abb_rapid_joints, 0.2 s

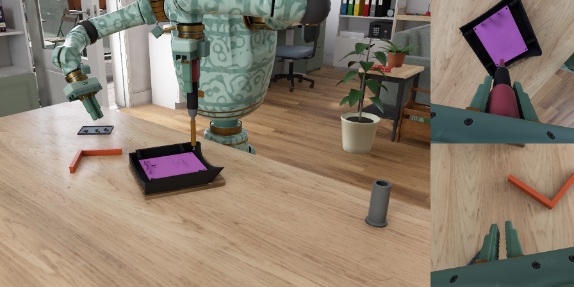R joints 74 48 -81 97 -101 74 -78, 478 -147 855, -9 53 -84, 99 14 -2, 12. L joints 111 57 -95 111 -119 113 -54, 461 276 1019, 0 0 -100, -94 -35 0, 34. Torso joints 294. Base. Camera 1223 1035 1284, -69 -62 -37, -66 75 0
T_ROB_R: MoveAbsJ [73.5,47.6,-80.7,96.6,-101.2,74.4,-77.8], vmax, fine, tool0;
T_ROB_R: g_MoveTo 11.6;
T_ROB_L: MoveAbsJ [111.1,57.5,-95.0,110.7,-119.1,112.9,-53.6], vmax, fine, tool0;
T_ROB_L: g_MoveTo 34.0;
Set_torso [294.2];
Set_base [0.0,0.0,0.0];

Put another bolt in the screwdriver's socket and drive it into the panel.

T_ROB_R: MoveAbsJ [77.8,50.4,-86.5,100.1,-111.2,79.1,-73.6], vmax, fine, tool0;
T_ROB_L: MoveAbsJ [109.7,61.8,-96.4,110.9,-120.2,111.1,-57.0], vmax, fine, tool0;
T_ROB_L: g_MoveTo 24.0;
